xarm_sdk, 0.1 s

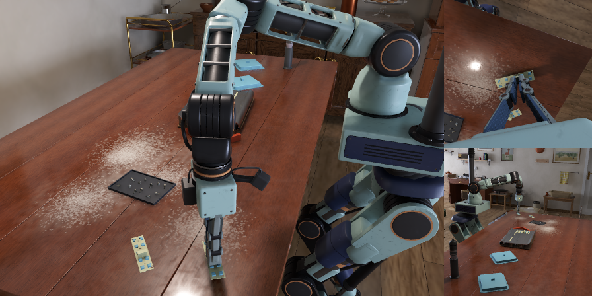R 293 468 47, 0 1 -100, -53 85 0, 7. Base. Camera 108 933 554, 30 -82 -49, -94 -34 0
arm.set_servo_cartesian([292.7, 468.2, 47.1, 179.7, 0.3, -148.0])
arm.set_gripper_position(41)
base.move(0.0, 0.0, 0.0)

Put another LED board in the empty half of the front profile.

arm.set_servo_cartesian([309.5, 423.7, 63.5, 180.1, 0.0, -154.3])
arm.set_gripper_position(0)
base.move(0.1, 0.0, 0.0)
